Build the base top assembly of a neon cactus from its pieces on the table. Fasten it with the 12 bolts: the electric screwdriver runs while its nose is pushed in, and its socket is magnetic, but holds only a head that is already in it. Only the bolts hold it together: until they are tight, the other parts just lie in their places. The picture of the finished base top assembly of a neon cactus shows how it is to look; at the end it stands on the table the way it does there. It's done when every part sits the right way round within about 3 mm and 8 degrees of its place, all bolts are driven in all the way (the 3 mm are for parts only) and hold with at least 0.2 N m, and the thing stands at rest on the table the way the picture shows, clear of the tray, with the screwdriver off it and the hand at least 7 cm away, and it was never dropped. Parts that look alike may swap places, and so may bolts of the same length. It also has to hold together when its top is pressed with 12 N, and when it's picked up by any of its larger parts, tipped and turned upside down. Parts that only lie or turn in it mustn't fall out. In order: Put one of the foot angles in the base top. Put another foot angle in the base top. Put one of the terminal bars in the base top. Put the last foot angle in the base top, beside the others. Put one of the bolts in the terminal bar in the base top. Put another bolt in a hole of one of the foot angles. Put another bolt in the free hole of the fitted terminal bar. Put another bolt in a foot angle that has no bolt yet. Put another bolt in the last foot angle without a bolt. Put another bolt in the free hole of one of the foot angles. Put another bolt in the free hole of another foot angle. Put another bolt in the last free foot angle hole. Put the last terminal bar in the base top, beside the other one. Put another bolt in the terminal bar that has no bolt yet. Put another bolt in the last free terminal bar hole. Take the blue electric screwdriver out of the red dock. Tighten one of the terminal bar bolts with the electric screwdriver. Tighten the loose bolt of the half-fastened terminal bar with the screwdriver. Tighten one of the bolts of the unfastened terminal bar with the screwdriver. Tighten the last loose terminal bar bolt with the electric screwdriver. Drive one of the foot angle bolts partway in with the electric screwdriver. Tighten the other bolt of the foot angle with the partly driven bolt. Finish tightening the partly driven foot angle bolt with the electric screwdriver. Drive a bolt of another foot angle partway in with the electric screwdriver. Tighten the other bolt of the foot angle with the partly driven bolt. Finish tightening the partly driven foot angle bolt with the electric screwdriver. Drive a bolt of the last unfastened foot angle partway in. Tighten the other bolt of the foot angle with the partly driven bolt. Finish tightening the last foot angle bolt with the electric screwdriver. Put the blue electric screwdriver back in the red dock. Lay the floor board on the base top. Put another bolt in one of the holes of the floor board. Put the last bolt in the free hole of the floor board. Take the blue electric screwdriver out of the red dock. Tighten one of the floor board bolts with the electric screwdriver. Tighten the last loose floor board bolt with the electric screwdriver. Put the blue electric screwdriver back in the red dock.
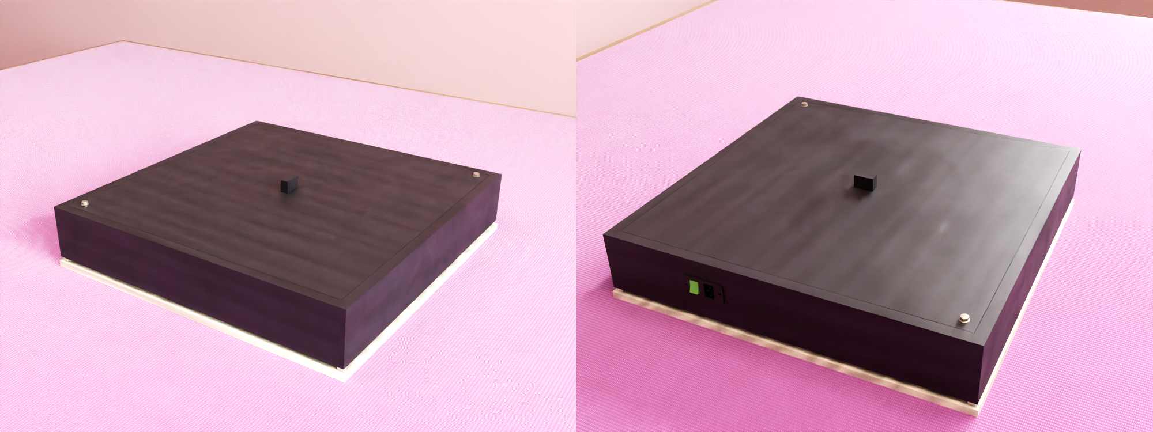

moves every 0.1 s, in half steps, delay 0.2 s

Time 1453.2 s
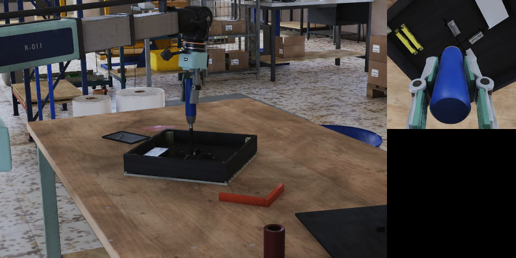C514 R495592708490599491439501580031e484537696

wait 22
R497498501
R491498500
R484498500
R479498500
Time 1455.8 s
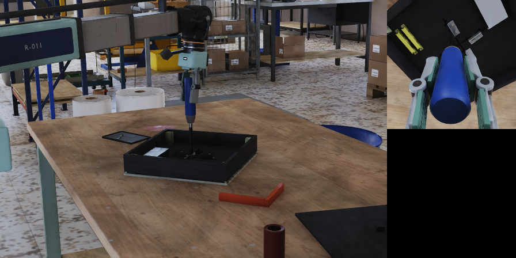C514 R495592708490599491439501580031e484537696

R481500501
R484502500
R488504500
R493506501
